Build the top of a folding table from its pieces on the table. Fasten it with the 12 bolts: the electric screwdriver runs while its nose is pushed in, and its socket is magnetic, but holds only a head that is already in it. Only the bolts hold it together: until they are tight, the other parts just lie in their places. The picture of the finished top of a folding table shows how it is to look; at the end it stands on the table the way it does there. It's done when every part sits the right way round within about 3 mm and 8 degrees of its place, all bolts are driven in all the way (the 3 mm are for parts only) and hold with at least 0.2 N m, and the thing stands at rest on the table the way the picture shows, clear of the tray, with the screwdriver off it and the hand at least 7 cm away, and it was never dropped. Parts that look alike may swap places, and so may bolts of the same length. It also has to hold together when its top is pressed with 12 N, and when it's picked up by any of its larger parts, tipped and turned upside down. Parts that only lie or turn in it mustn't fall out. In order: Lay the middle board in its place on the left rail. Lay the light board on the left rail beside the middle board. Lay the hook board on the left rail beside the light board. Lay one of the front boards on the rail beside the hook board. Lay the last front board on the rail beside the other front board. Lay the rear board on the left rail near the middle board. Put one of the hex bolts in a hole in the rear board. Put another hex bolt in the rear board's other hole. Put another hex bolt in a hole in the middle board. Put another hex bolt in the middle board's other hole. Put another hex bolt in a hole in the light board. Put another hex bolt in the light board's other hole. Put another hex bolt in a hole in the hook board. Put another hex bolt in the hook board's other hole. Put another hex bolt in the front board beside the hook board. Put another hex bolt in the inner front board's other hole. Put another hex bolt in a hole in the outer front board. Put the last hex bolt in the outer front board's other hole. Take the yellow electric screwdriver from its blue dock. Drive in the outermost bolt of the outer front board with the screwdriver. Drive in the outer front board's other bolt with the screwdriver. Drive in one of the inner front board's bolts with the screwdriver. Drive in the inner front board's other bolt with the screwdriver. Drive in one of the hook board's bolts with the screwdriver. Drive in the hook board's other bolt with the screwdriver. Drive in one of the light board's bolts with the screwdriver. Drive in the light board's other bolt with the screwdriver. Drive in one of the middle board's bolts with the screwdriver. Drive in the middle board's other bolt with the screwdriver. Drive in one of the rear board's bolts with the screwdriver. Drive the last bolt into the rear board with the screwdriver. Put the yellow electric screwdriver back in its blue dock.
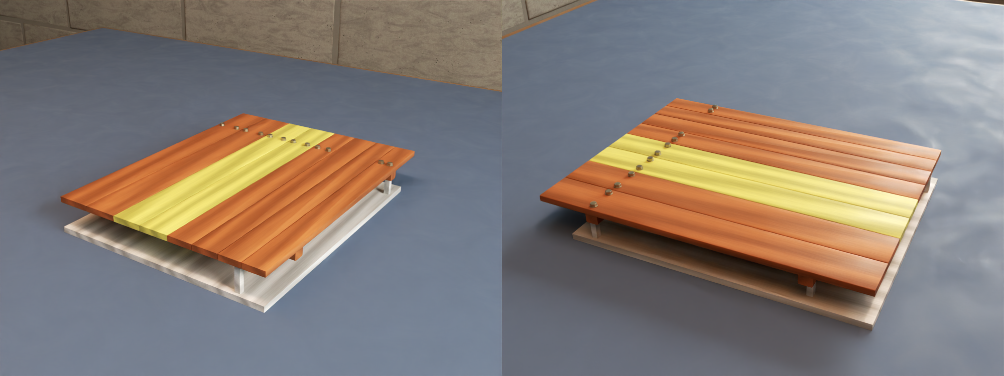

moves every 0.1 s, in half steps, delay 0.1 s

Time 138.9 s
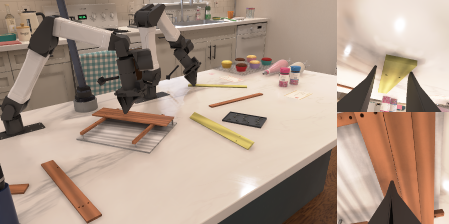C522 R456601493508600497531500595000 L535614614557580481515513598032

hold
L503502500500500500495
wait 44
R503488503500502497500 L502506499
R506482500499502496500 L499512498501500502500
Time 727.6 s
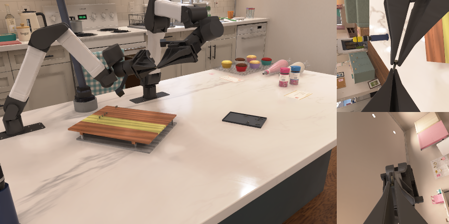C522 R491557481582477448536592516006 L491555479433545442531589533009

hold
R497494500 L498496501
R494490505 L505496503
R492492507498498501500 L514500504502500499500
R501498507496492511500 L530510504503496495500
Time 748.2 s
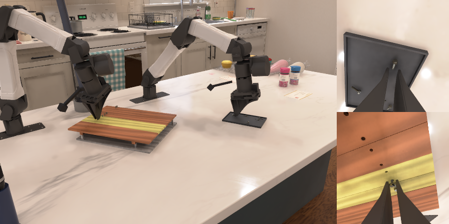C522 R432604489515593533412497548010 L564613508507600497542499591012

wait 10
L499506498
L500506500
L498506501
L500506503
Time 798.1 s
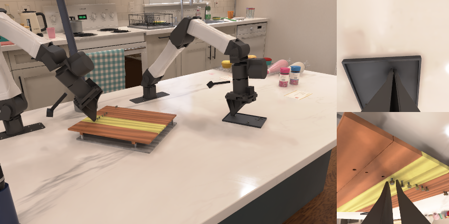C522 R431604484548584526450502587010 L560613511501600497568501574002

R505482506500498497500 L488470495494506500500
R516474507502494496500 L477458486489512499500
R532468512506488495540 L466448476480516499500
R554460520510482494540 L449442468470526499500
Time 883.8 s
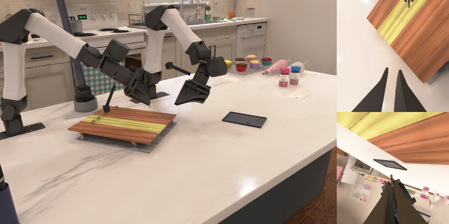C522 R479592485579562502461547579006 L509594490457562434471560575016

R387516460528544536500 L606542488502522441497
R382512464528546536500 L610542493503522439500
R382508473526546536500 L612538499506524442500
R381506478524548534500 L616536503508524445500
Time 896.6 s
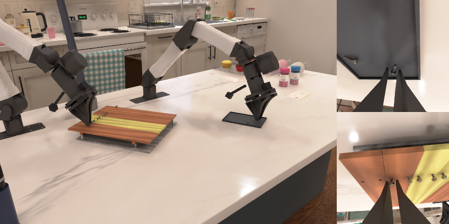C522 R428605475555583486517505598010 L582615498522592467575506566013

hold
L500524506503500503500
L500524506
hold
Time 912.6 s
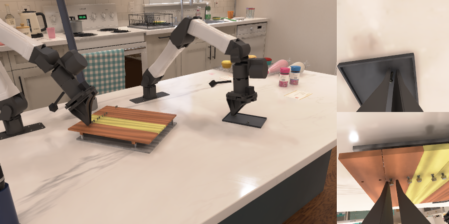C522 R428605475555583486517505598010 L561613512500600496575503566008

hold
hold
hold
L498506501501500502497
hold
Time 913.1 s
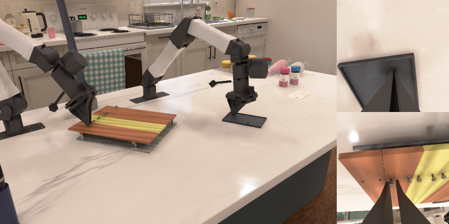C522 R428605475555583486517505598010 L561613512500600496575503566002

hold
L498506501501500502507
hold
hold
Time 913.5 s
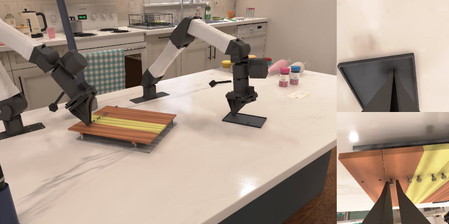C522 R428605475555583486517505598010 L561613512499600496575503566002

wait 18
R499500498
R499502498500502500500 L498508501
L500508503
R500502500 L498506501
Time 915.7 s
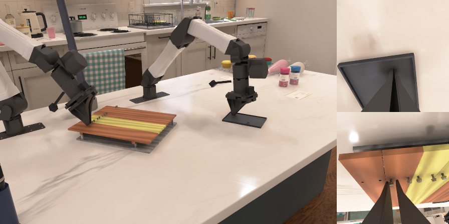C522 R428605475554583486518505598010 L561613512500600496575503566002

R501496502500498500500 L496500498500500500500
R504484502499496498500 L495490497500502500500
R513474502502492499500 L492478494497502500500
R528468505503482500500 L488468489494506500500
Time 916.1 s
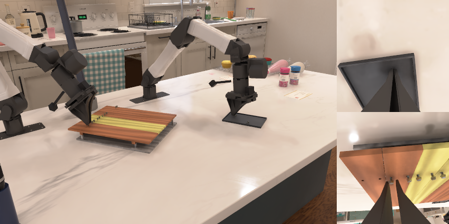C522 R428604475554583487516505599010 L560613512499600496575503566002

R549464514506466500540 L482460476487510498500
R568462518508452501540 L473456463479516494500
R583464523510442499540 L453456451468524493500
R594466527510436494525 L429456445458532494500
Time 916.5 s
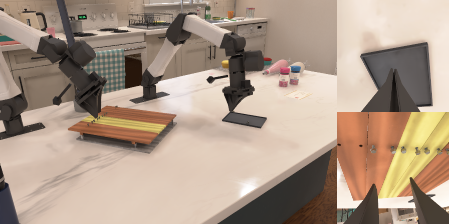C522 R438596478555583505491500600050 L556606506501599485580508559002

R596468528511434488500 L407458448454538492500
R599470529513434484500 L396460455454542492500
R600474527514436480500 L389462466454544492500
R601478529516436476500 L385464477452546491500
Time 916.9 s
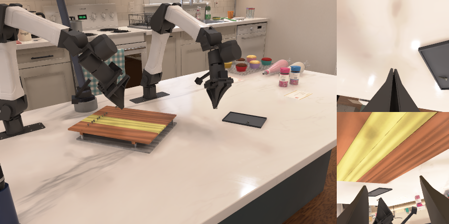C522 R460589485552575540443496582070 L536597495498587451595517527002

R596482528516438470500 L382470488452546491500
R589484527518442466500 L382478498455544491500
R583488526518448463500 L382486510457544490500
R575492525517456464500 L382494522458542488500
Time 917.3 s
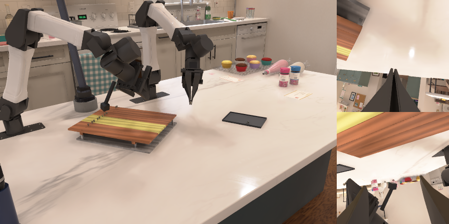C522 R476585490546560565417503556070 L516593493487570430599514496002

R563498530515466469500 L390498531461540489500
R550506531512476477500 L404502532467536492500
R535512525507486486500 L424500528472528492500
R523514520 L446500520482520494500
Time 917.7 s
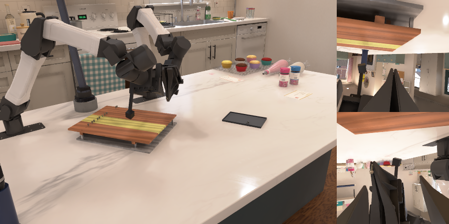C522 R488585496541545579409515538070 L496593499471552420595503468002

R512510514499498498500 L468498512489512496500
R507506508
hold
hold
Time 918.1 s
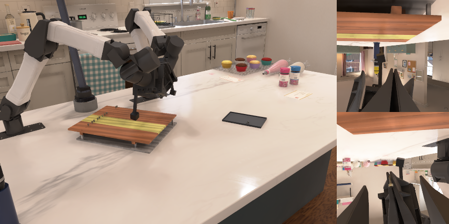C522 R489586498540545580409517537070 L491593501467547418592498462002

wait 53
R503502503
R501498507502500499500
R503494510503500497500
R505490512503500497500
R508488512503500497500
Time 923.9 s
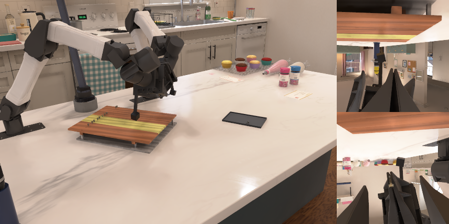C522 R490586499541544580409517537070 L491593501467547418592498462002

R506490510503500497500
R507490508502500496500
hold
hold
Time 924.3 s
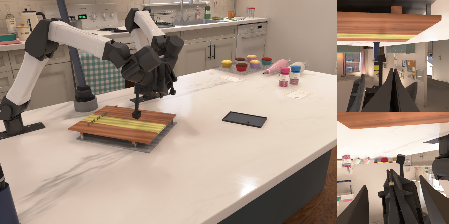C522 R491585500542542581409517538070 L491593501467547418592498462002

R500496503502500499500
hold
hold
R498494504
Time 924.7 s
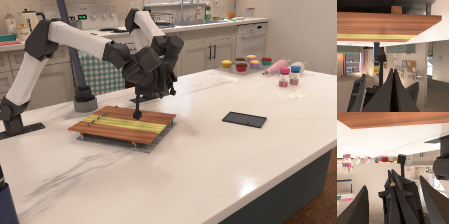C522 R491586500542542581409517538070 L491593501467547418592498462002

hold
L497502503
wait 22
R499496498500500500500
R499504493498500501500
R499504496497498500500
R502504493497498500500
R501504492496498501500
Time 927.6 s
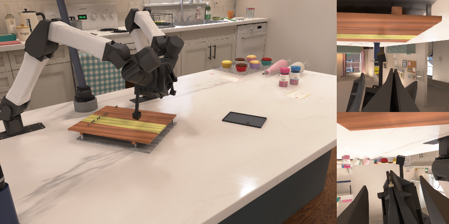C522 R491586500541543580409517538070 L491593501467547418592498462002

hold
R499506493
hold
hold
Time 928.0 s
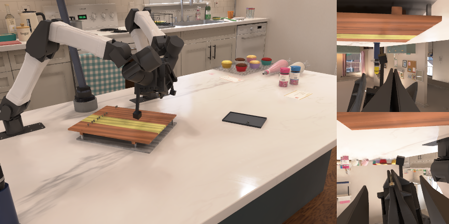C522 R491586499540544580408518536070 L491593501467547418592498462002

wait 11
R502502499
R501498502500500500460
R500500497500500500460
R500500497500500500460
R500500497500500500460
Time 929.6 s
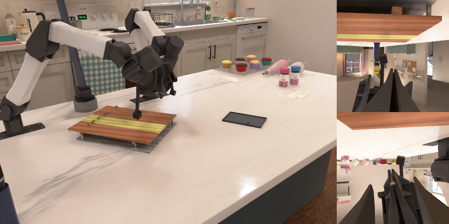C522 R491585500540544581408518536043 L491593501467547418592498462002

R502500499500500500475
R501498502
hold
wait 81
L497502503500500500514
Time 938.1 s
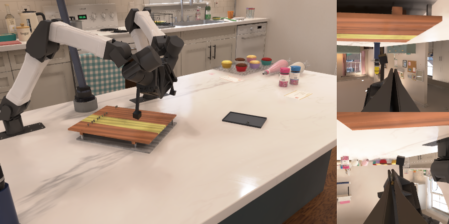C522 R491586499540544580408518536006 L491593501467547418592498461002

L497502503500500500510
L498500501
hold
R500494497 L501498502
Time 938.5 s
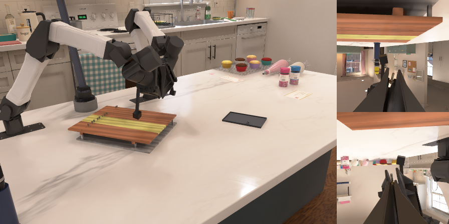C522 R491586499540544580408518536006 L491593501467547418592498462012

R498488494500500497500 L505492506
R487488488499500498500 L512490508503496503500
R471492475494504505500 L528490508509486508500
R453498464488510510500 L541492502519476513500
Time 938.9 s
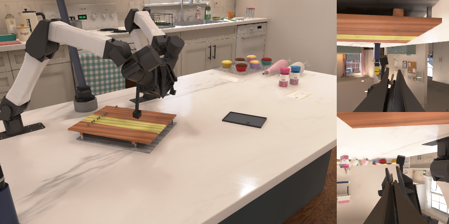C522 R489585498540545580408518536006 L493592502468548418593500464012

R434502454483514514500 L554492493526466518500
R419504451479514518500 L565494484531458521504
R409508452477514522500 L571498478535450522500
R404512459477514522500 L571502476535446522500
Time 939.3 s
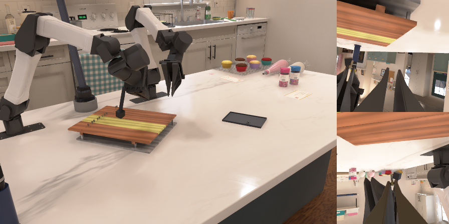C522 R476586489541558570410513542006 L504591500481560422598517489016

R401518464478514524500 L571504476532444522497
R400520467478514524500 L574506476530442519500
R400520467477512522500 L578508478531440518500
R400516470479512521500 L578512480530440516500
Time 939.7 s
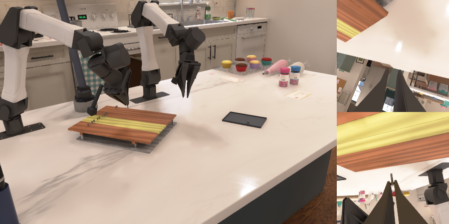C522 R460589482538572558413507548006 L516591496498573432592528527013

R394516472480510523500 L581514481529436515500
R395520477480510523500 L581520483526436512500
R402524478481508521500 L579522485525436508500
R416526480486506517500 L580528489524434506500
